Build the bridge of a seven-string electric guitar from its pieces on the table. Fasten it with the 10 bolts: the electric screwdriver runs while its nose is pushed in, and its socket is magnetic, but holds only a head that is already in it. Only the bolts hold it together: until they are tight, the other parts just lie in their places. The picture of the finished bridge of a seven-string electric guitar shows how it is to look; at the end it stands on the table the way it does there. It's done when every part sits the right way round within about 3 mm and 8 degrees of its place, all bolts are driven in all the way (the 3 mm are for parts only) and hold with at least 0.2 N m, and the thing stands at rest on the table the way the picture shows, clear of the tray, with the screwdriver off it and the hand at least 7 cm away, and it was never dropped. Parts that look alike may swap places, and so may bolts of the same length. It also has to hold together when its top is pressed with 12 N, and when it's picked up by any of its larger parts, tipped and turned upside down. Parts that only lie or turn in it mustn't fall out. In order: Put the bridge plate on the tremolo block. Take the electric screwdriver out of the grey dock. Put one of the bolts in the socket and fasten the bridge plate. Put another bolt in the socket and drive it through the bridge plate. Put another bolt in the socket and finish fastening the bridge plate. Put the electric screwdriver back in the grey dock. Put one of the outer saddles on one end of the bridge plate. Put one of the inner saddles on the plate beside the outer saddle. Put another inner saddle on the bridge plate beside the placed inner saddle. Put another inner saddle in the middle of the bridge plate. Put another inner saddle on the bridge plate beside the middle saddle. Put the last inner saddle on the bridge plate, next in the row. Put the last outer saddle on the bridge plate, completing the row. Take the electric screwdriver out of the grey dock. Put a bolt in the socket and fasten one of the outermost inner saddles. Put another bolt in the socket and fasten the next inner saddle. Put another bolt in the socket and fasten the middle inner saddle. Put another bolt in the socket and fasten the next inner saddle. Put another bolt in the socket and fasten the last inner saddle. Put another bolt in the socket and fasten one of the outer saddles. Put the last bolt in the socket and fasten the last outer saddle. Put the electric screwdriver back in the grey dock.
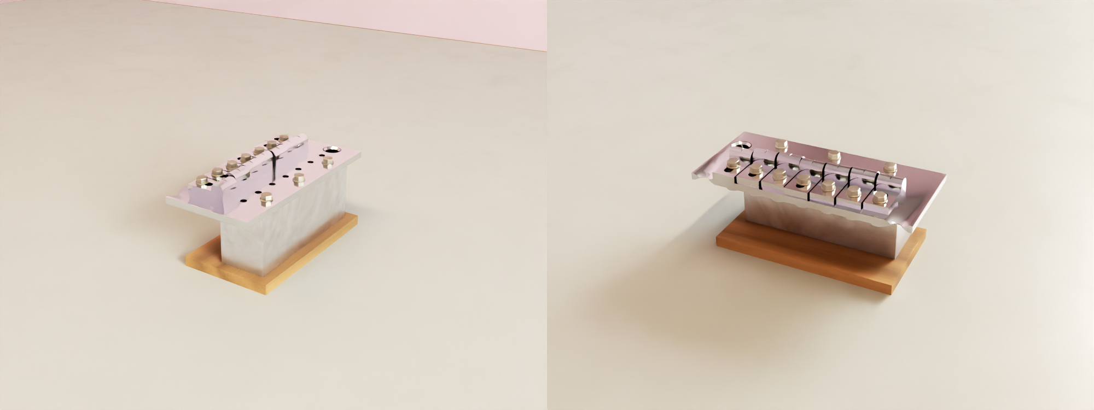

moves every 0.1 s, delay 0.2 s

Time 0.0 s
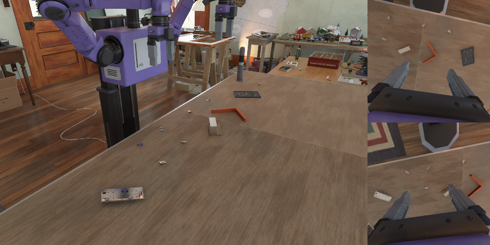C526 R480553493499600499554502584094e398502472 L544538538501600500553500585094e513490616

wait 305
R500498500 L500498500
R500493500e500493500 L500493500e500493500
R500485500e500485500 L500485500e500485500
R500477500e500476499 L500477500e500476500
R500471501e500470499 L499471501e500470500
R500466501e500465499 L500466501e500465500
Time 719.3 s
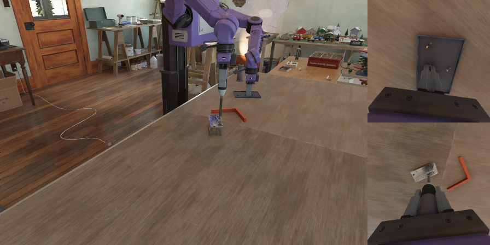C526 R539577499499600498523502597034e492485556 L594627600500600500514500599002e610540675

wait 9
R499500500
R499501500
R499501500
R500501500
hold
R500501501
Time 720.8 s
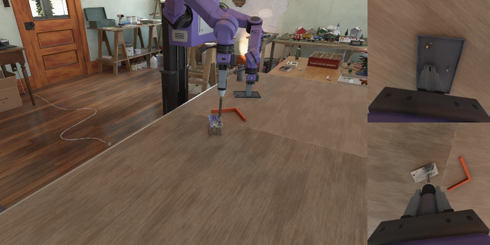C526 R539578498499600498523502597034e492486556 L594627600500600500514500599002e610540675

R500498501
hold
hold
hold
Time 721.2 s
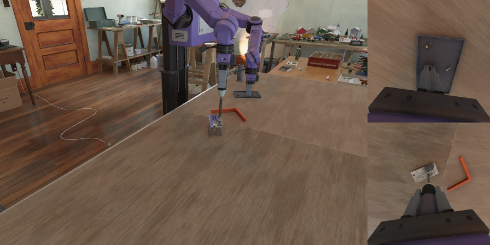C526 R539578498499600498523502597034e492486556 L594627601500600500514500599002e610540675

hold
hold
R500499500
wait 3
R500498501
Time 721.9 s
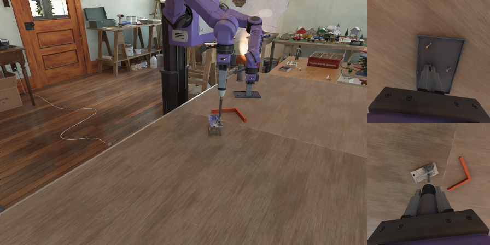C526 R539578498499600498523502597034e492486556 L594627601500600500514500599002e610540675

R500497501
R499496501
hold
R499498501
R499500501
hold
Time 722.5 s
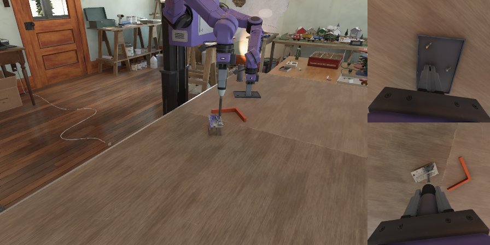C526 R539578498499600498523502597034e491485556 L594627601500600500514500599002e610540675

hold
R501498501
hold
hold
hold
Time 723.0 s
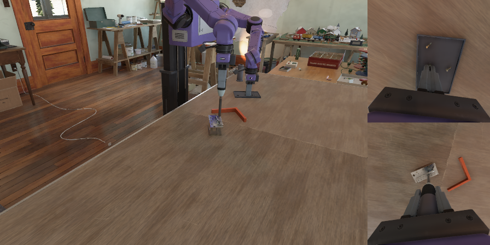C526 R539578499499600498523502597034e491485556 L594627600500600500514500599002e610540675

R500499501
R499499501
hold
R499498500
R500499500
R501499500
hold
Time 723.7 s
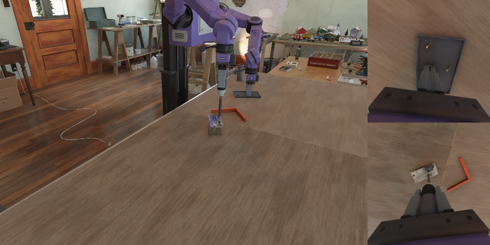C526 R539578499499600498523502597034e491485556 L594627600500600500514500599002e610540675

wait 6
R500499501
hold
R500500501
hold
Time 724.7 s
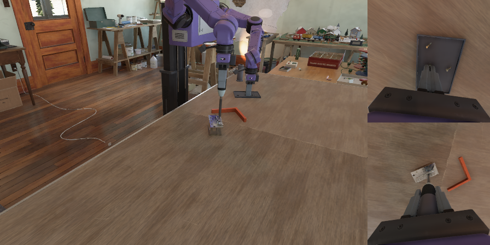C526 R539578499499600498523502597034e492486556 L594627600500600500514500599002e610540675

R501501500
R500501500
R500501500
R500501501
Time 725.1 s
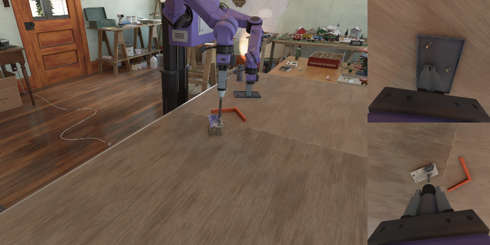C526 R539579498499600498522502597034e492486556 L594627601500600500514500599002e610540675

R500501501
hold
hold
hold
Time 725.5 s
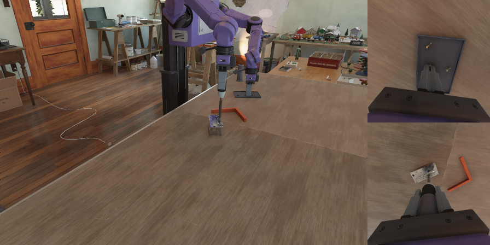C526 R539580499499600498523502597034e492486555 L594627600500600500514500599002e610540675

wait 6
R500499501
R500502501
R500505500
R500508500
hold
hold
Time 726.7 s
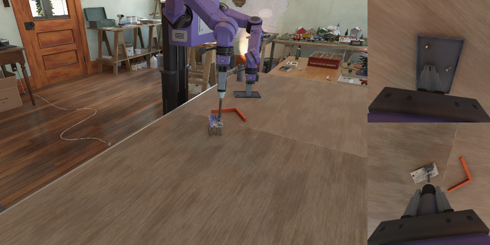C526 R539580499499600498523502597034e492487555 L594627601500600500514500599002e610540675

hold
R500505500
hold
hold
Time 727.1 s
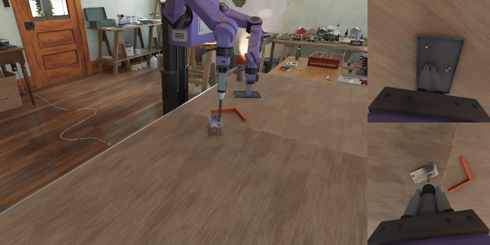C526 R539581499499600498522502597034e493487555 L594627601500600500514500599002e610540675

R499505500
R499506500
hold
hold
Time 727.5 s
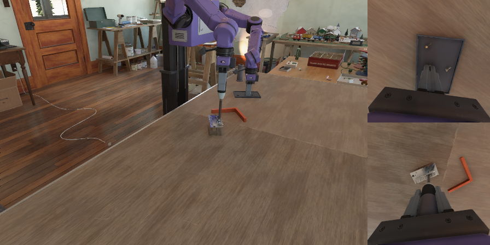C526 R539581499499600498522502597034e493487555 L594627601500600500514500599002e610540675

hold
hold
hold
hold
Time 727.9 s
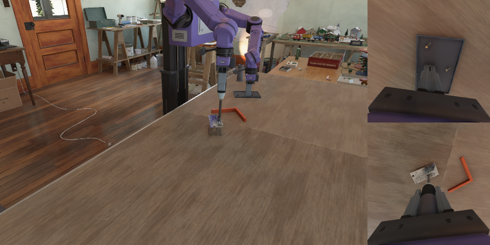C526 R539581499499600498522502597034e493487555 L594627601500600500514500599002e610540675

R500506500
hold
hold
hold
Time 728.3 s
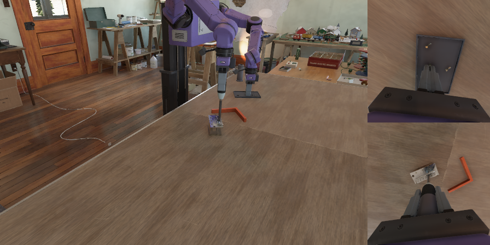C526 R539581499499600498522502597034e493487555 L594627601500600500514500599002e610540675

hold
hold
hold
hold
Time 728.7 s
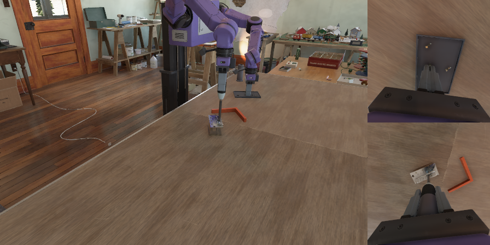C526 R539581499498600498522502597034e493487555 L594627601500600500514500599002e610540675

R500506500
hold
hold
hold
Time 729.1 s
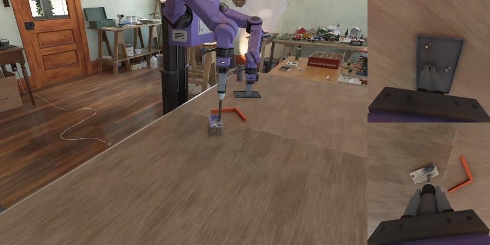C526 R539582499498600498522503597034e493487555 L594627601500600500514500599002e610540675

hold
R499506499
hold
hold
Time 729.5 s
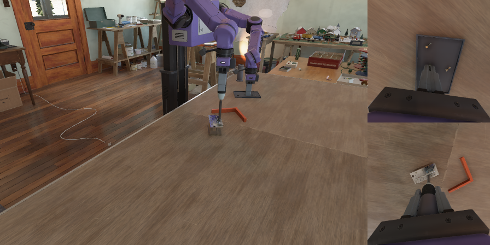C526 R539582499498600498522502597034e493487555 L594627601500600500514500599002e610540675

R500506500
hold
hold
hold
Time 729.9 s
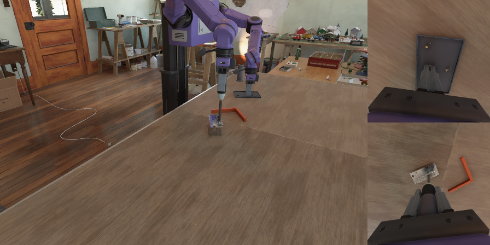C526 R539582499498600498522502597034e493487555 L594627601500600500514500599002e610540675

hold
hold
R500506500
hold
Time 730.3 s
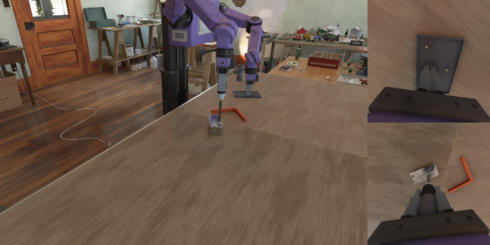C526 R539582499498600498522502598034e493487555 L594627601500600500514500599002e610540675

hold
hold
Re532489511
hold
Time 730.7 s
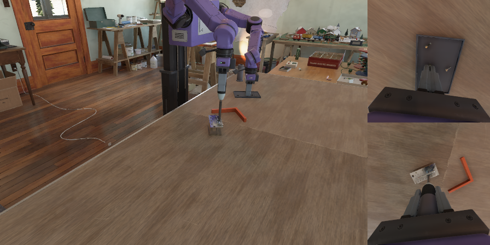C526 R539582499498600498522503597034e493487555 L594627601500600500514500599002e610540675

R500506500
hold
hold
R499505499 L500499499
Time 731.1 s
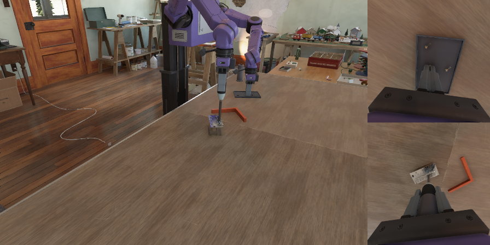C526 R539582499498600498522503597034e501484558 L594627601500600500514500599002e610540675

R499496500 L500494499499498498500
R499485500 L501488499499495496500
R500474500 L502486499497491492500
R501464502 L503489500495487489500
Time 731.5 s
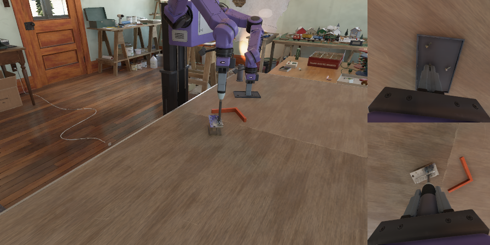C526 R539580499499600498523502597034e500483559 L594625600503600499511500599002e610539675

R507466515 L503492500493485488500
R514474531 L502494499492484488500
R522482543 L502494496490484488500
R527485549 L501495495489484488500
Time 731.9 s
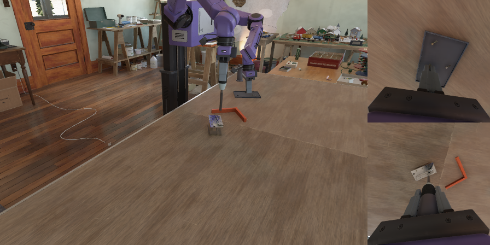C526 R540570501499600498523502597034e499478562 L594622600515599495496506600002e611536675

R528487552 L500495495488485488500
R527487553 L499494494487486489500
R527487553 L499494494486486490500
R528487553 L500495494485486491500
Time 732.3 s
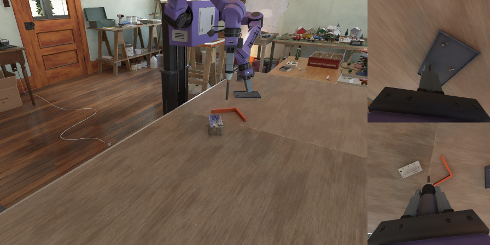C526 R549565519499600498523502597034e501469571 L594620599532594486479521595002e610534674

R529487553 L499495494484487492500
R528487553501500500500 L499494494484488493500
R528487553 L498494494483489494500
R528487553 L499494494482489494500
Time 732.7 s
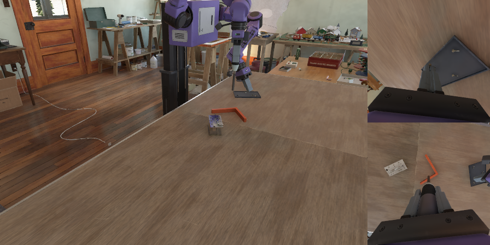C526 R559561538499600498523502597034e505462582 L594618597545586476467541585002e609533672

R528487552 L498495494480490495500e498507499
R528487551 L498494493480491496500
R526488547 L497494493479492497500
R523489541 L497494492479493498500
